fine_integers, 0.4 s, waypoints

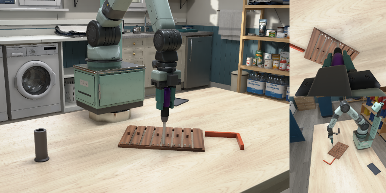R 449 -58 923, -1 -1 -100, -7 -100 1, 35. Camera 1345 -840 1243, -77 59 -24, 61 79 1
44949,-5810,92264,31315,-1040,-169,3462

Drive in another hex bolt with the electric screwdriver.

44969,-5721,91670,31338,-1034,-100,0
